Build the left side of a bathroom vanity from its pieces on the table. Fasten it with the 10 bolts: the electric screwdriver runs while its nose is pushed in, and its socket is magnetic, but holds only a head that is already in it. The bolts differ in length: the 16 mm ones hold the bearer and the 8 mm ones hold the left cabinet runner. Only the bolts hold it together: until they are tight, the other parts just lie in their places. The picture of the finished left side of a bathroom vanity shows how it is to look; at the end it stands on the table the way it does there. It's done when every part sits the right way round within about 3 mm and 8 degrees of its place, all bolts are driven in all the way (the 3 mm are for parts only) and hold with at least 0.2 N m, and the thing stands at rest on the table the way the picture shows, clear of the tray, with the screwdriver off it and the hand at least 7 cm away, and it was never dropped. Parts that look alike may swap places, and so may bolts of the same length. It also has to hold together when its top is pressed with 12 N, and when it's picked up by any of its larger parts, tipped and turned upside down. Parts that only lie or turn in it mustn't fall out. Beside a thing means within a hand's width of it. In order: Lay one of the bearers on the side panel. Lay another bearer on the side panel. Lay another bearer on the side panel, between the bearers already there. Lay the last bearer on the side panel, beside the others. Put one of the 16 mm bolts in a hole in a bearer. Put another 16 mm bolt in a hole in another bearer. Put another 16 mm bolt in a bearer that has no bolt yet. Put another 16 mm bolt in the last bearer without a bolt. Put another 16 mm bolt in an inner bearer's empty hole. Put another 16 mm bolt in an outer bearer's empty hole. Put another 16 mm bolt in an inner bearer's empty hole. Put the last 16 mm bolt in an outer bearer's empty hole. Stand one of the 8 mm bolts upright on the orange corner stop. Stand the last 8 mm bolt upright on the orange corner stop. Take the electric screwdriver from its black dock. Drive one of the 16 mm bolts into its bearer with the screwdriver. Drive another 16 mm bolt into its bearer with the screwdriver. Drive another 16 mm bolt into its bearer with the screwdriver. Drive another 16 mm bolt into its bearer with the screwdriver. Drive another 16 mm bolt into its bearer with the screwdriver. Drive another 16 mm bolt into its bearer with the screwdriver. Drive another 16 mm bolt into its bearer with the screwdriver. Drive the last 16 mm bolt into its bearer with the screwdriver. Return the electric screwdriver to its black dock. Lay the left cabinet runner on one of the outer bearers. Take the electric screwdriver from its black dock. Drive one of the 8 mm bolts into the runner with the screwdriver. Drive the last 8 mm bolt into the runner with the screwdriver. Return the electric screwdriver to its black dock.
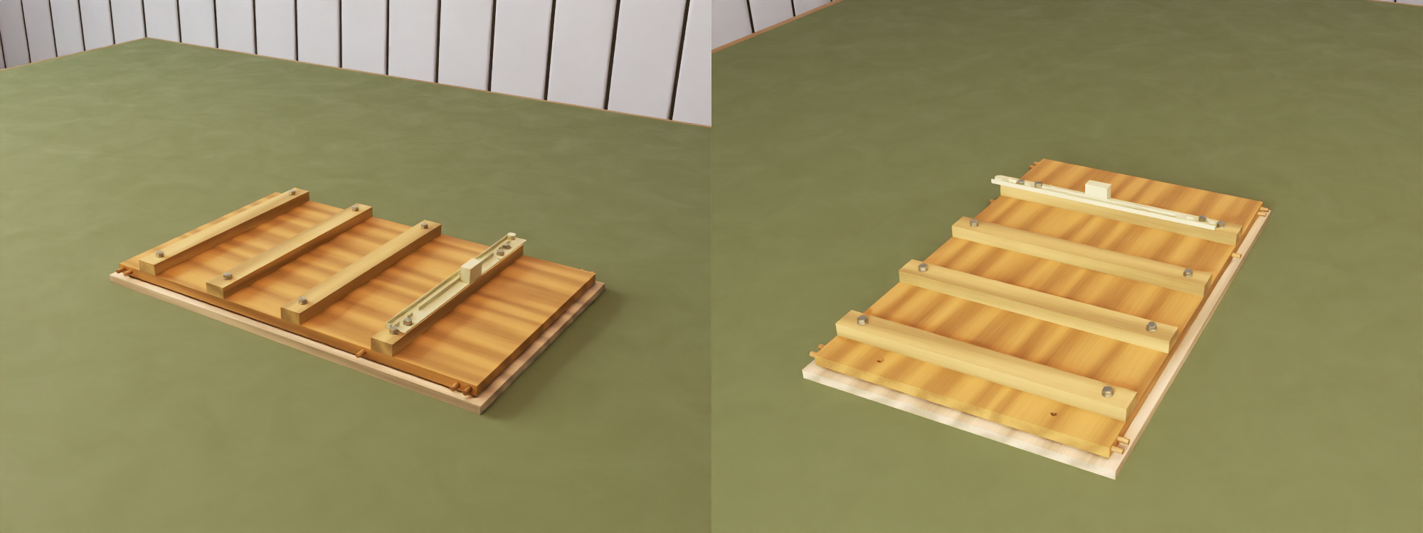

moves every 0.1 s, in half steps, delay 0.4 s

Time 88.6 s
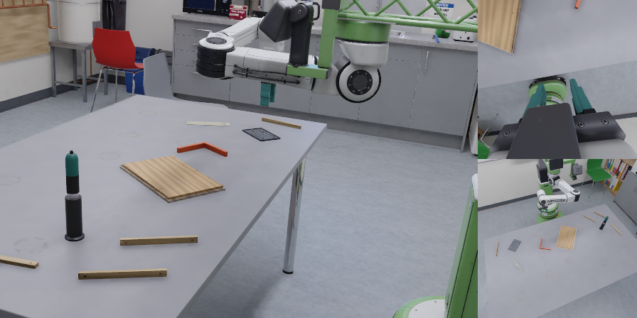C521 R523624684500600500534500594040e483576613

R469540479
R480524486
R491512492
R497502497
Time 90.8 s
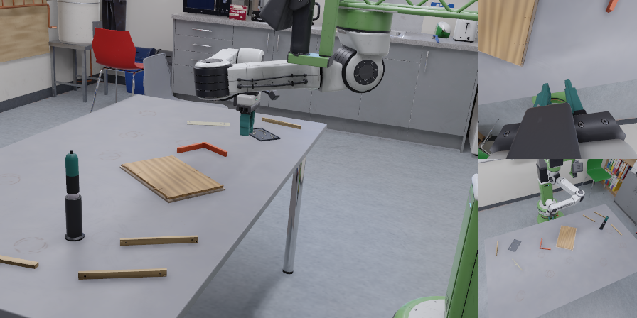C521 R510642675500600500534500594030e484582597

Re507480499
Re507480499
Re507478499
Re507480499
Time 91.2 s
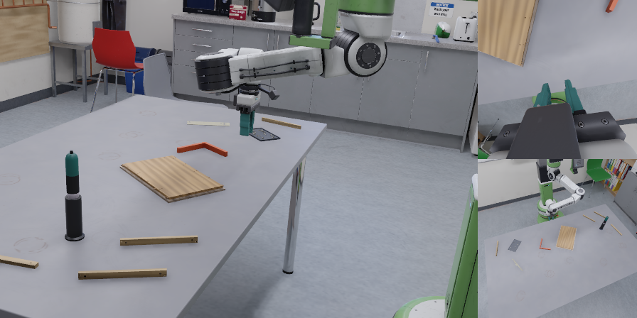C521 R510642675500600500534500594030e485578597

Re507480499
hold
Re506484500
hold
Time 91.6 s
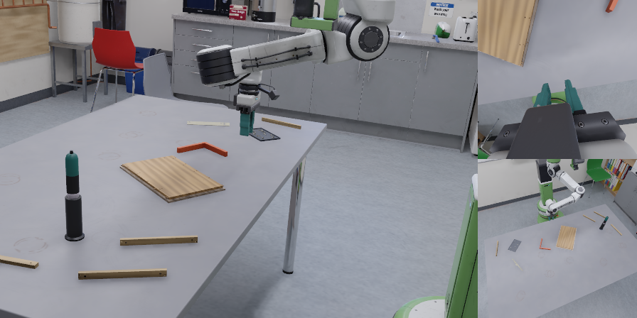C521 R510642675500600500534500594030e486573596

Re506482500
hold
R500496500e506486500
hold
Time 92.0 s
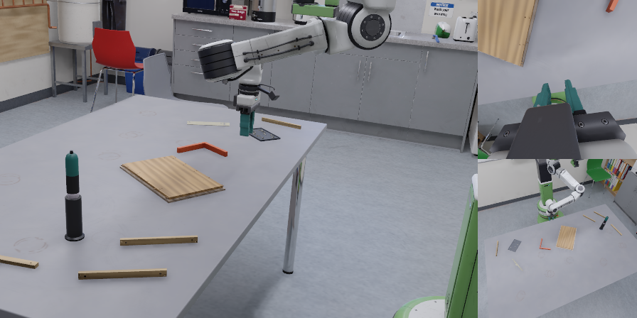C521 R510642675500600500534500594030e487570597

R500496500
hold
hold
hold
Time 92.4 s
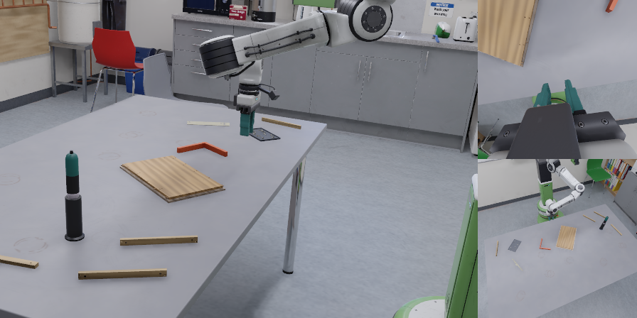C521 R510642675500600500534500594030e488568597

hold
hold
hold
hold
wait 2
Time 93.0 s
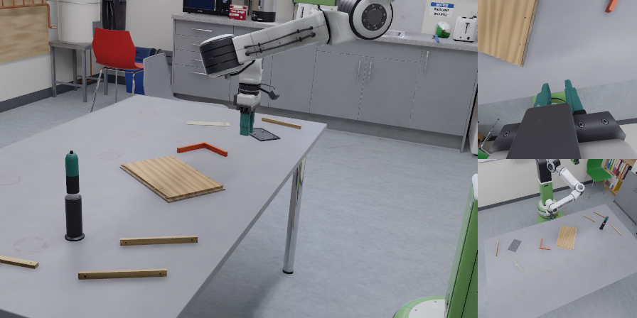C521 R510642675500600500534500594030e488568597

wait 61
R496500495500498500500
R490498488
R479500476500496500500
R467502462500494500500
R453504446500492500500e510486438
R438502432500490500500
R432504422500488500500
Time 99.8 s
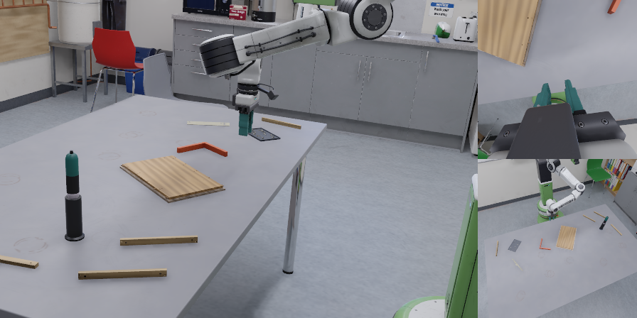C521 R508642672500600500532500595030e488568593

R431506417500488500500e521486421
R432506416500488500500
R438508416500488500500
R441510416500486500500e527490437
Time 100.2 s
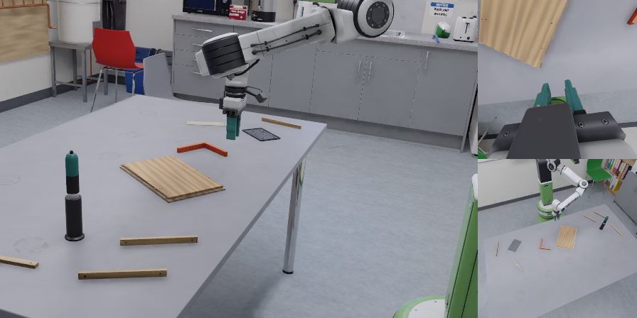C521 R494643657500600500524499597030e491565578

R441508416500486500500
R441506411500488500500
R446508407498488501500e533490447
R450514406498486501500
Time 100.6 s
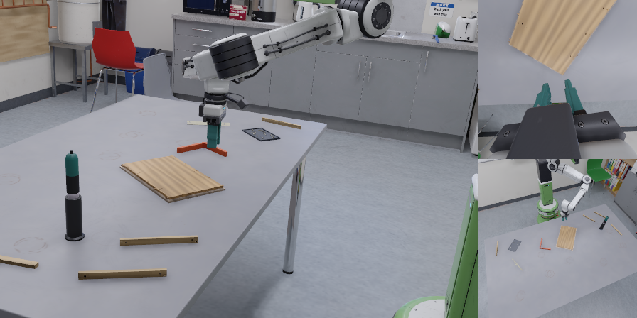C521 R482645641500600501516499599030e497563563

R453518406499486498500
R459520404500488500500e534500460
R463516402500488500500
R470516399500488500500
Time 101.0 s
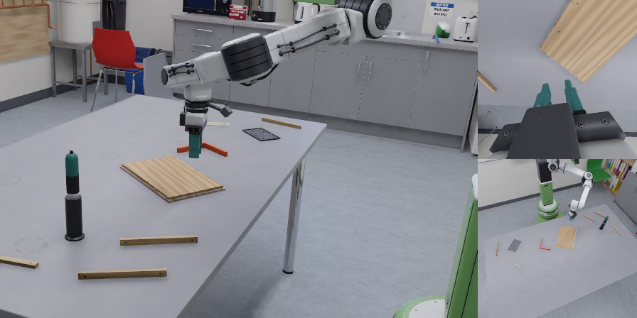C521 R469647621500600500506500600030e504561551

R477520398500488500500
R485520397498488501500e539502463
R490522394498488501500
R491522392500488500500
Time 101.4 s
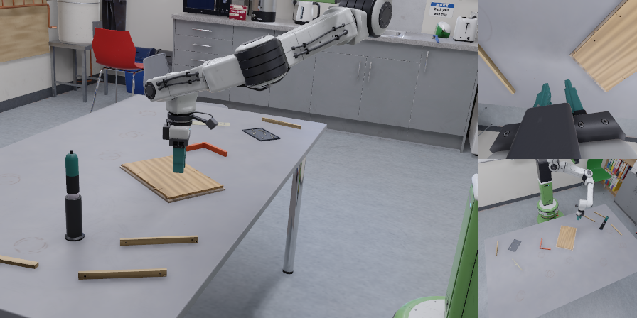C521 R461651600501600500497500600030e512562543

R491520392500488500500e537506473
R491526402500488500500
R493538413498490501500
R496550435498492501500
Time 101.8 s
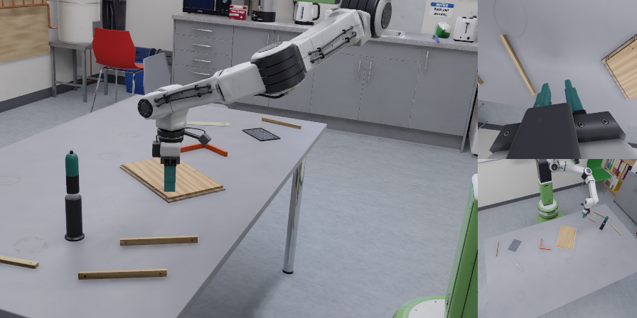C521 R458656577501600500488500599030e520564535

R496554459500494500500
R496550477e495526515
R498540489
R498526494
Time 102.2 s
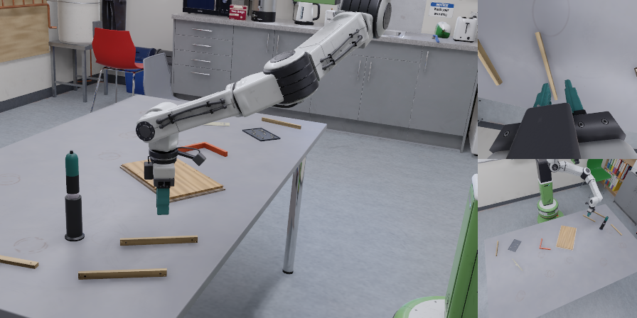C521 R457664559500600500481500598030e526568533

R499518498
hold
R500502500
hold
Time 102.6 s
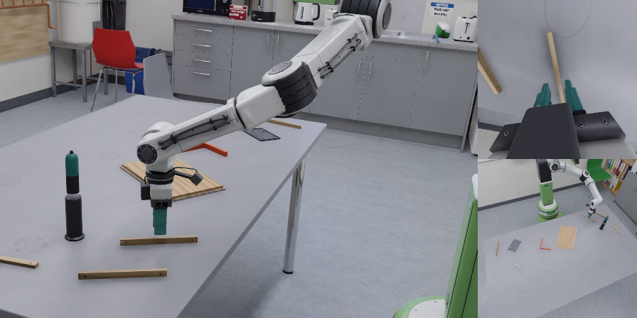C521 R456673555501600501480500598030e525573536

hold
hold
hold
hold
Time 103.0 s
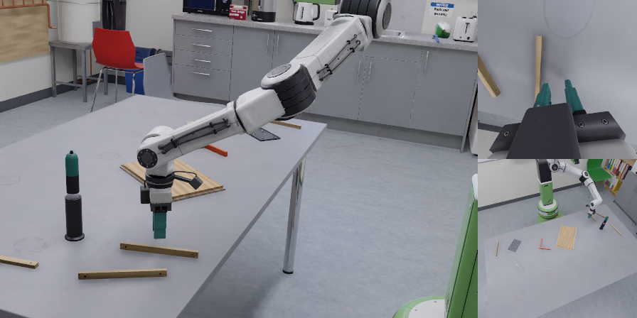C521 R456674555501600500480500598030e525574537

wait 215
R500494500
R502490499
R502478499
R500468500
R500454500
R504446499
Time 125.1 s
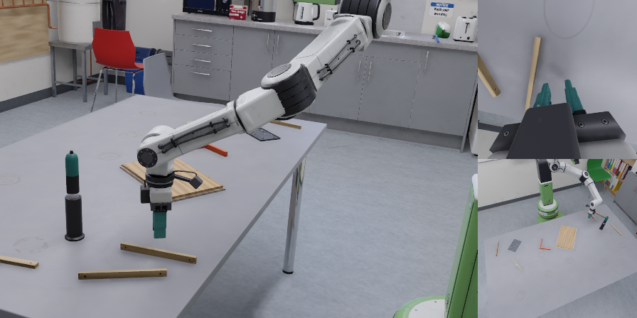C521 R456673555500600500480500598030e525573536

R519438491e519456470
R539438487
R562448480
R580464476
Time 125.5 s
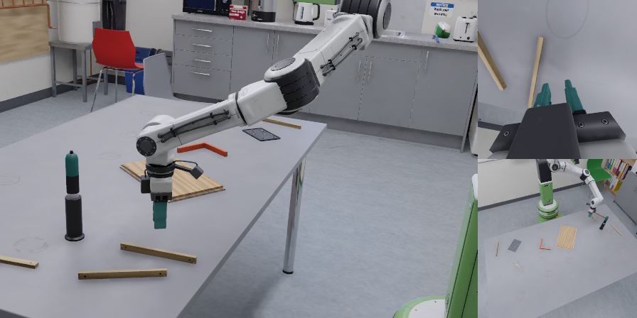C521 R456664555500600500480500598030e526568533

R584474469e575470458
R582478466
R579476466
R579476469
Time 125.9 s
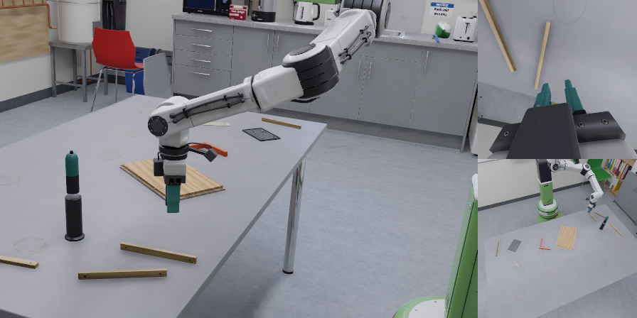C521 R468653551500600500480500598030e538560523

R568480475e565474480
R555486478
R538492486
R523494490
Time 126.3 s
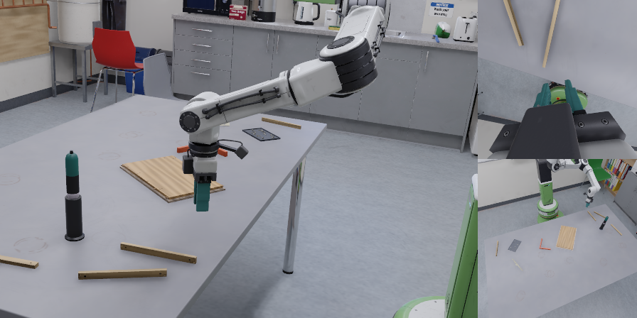C521 R485648544500600500480500598030e555554516

R512496495
hold
hold
hold
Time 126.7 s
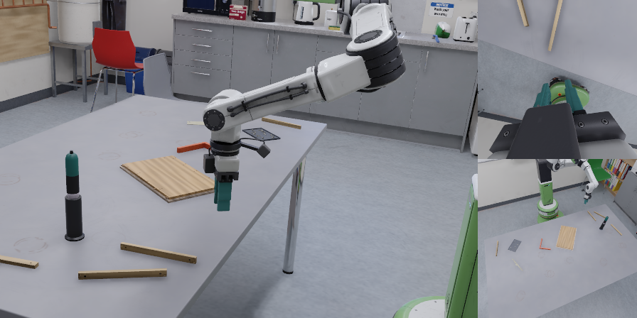C521 R494646541500600500480500598030e563551514

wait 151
R500500500
R494504500498502501500
R487508501498504501500
R472514501500510500500
R456520501500516500500
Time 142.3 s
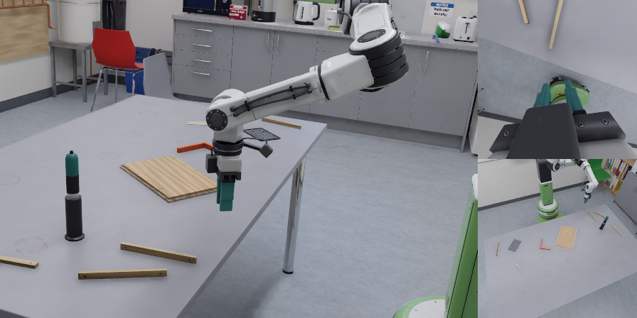C521 R495646540501600500480500598030e564551514

R436526503500522500500
R419532504500528500500e423526524
R409536502500532500500
R408538501500532500500
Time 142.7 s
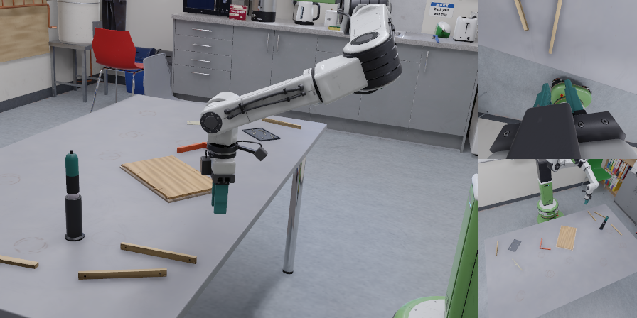C521 R489649540500600500487500599030e559553515

R416544498498530501500
R428552499500526503500
R446558499500518503500
R463558500498512501500e459536535
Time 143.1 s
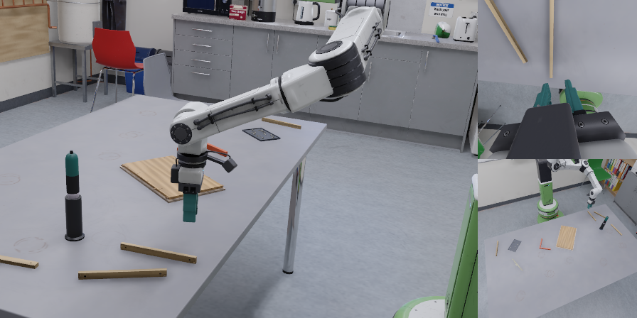C521 R470656541501600500509500600030e541560522

R479548500498508501500
R490536501
R494522500
R499514498
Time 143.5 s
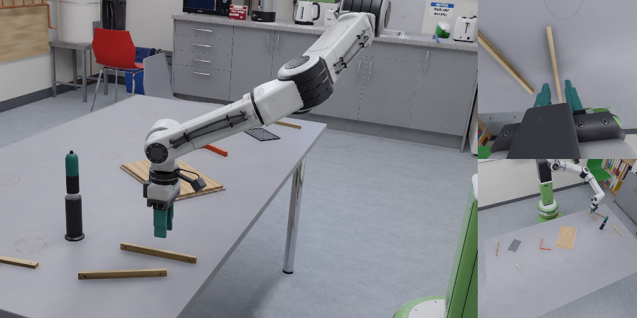C521 R458668541500600500523500597030e530570531

R499506498
R500502500
hold
hold
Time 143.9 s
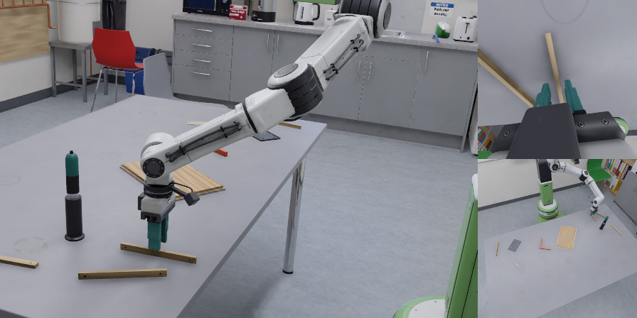C521 R457674541500600500525500597030e528574534

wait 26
R500502497
R503506495
R502514493
R501518492
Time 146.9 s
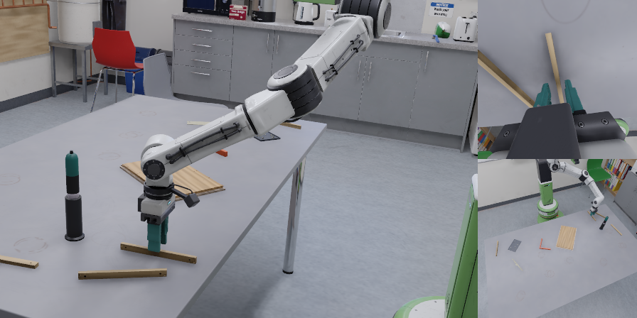C521 R457675541500600500525500597030e528574534

R499514490
R499506487
R497500487
R497500487
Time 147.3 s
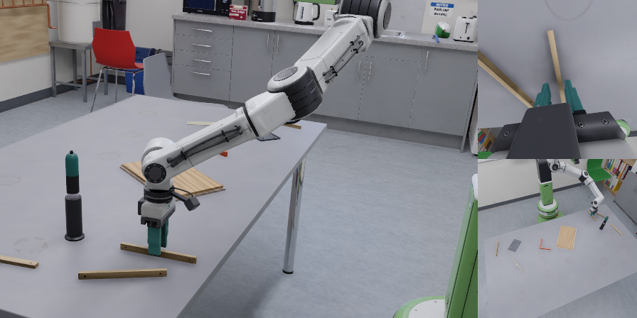C521 R457677539500600500525500597030e528576535

R498500491
R499498493
hold
hold
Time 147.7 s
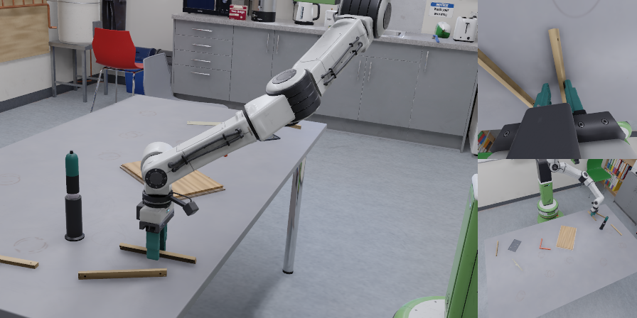C521 R456678536500600500525500597030e527577536

R501500504
R502498509
R504498510
R504498507
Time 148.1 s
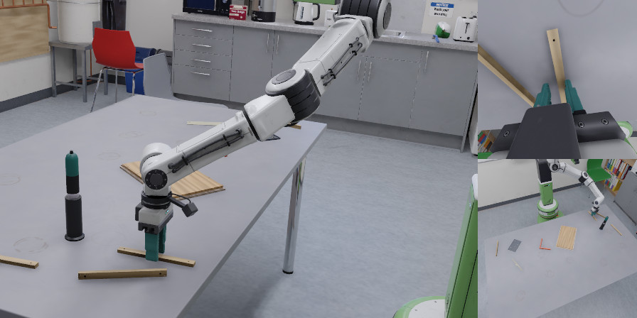C521 R456678536500600500525500597030e527577536

R501500504
hold
hold
hold
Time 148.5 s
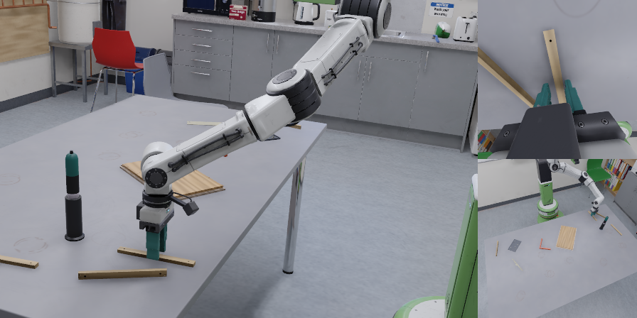C521 R457678537499600500525500597030e528576536

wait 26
R498502501
R498506501
R500512503502502499500
R500512503
R501508502
hold
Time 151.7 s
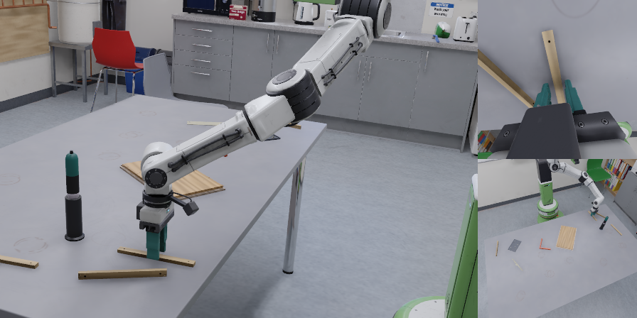C521 R456679538500600500525500597030e527577536

hold
R500500500499500498494
hold
hold
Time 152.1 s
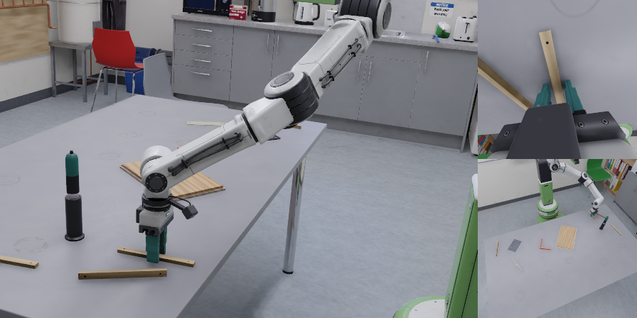C521 R456680538500600500525500597030e527578538

hold
hold
R500500500500500500494
hold
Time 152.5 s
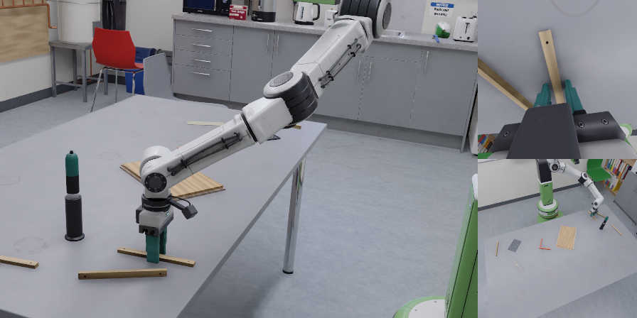C521 R456681538501600500525500597030e526578538

R500498500500500500494
R500498500
R500500500500500500494
hold
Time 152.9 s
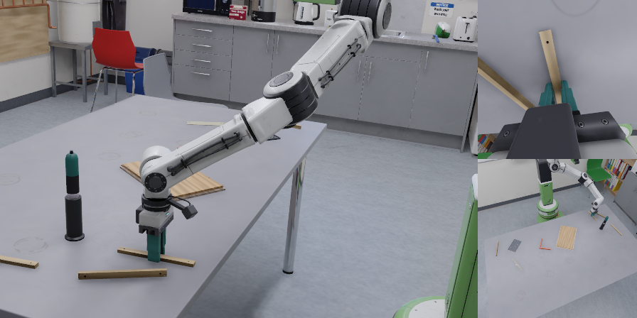C521 R456681538501600500525500597016e526578538

hold
hold
hold
hold
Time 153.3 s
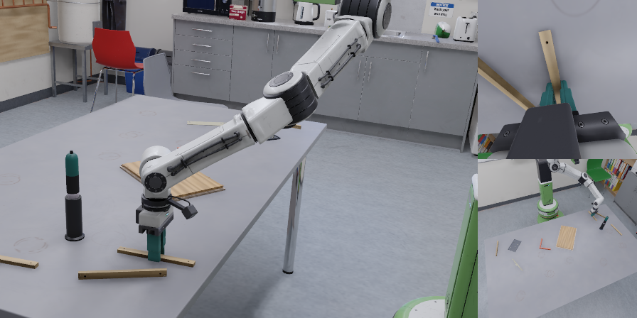C521 R456681538501600500525500597015e526578538

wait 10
R500496500
R501490502
R501480502e502480487
R501468502
R501454502
R502438506501498502500
R501432523500496500500
R501442552500490500500
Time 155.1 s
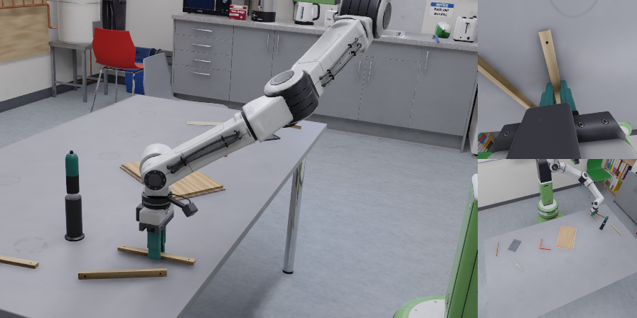C521 R456678538501600500526500597015e527575536

R499458581502484499500e485468498
R497472598502480499500
R496484605500478500500
R498490605500478500500
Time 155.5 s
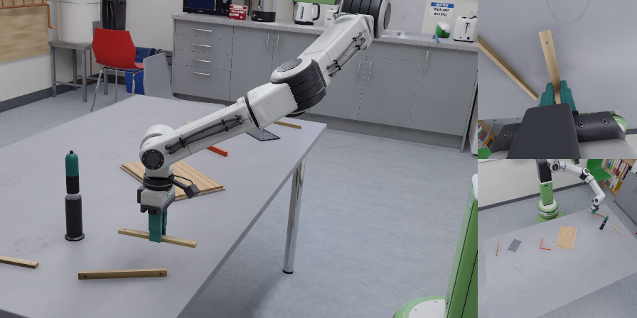C521 R457665542500600500523500597015e529567531

R500488603500478500500e464496526
R497488603500478500500
R496488605502478499500
R495492607502478499500e453504541
